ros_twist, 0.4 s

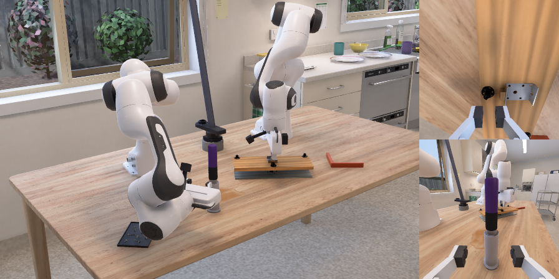R 555 -465 136, -46 88 11, 89 46 -1, 58. L 436 -25 99, 0 0 -100, -81 59 0, 16. Camera 1763 -1279 768, -77 55 -31, 59 81 -2

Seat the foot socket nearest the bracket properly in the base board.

right_twist: {linear: {x: 0.000, y: 0.000, z: 0.000}, angular: {x: 0.00, y: 0.00, z: 0.00}}
right_gripper: {position: 0.058}
left_twist: {linear: {x: 0.002, y: 0.000, z: -0.005}, angular: {x: 0.00, y: 0.00, z: 0.06}}
left_gripper: {position: 0.016}
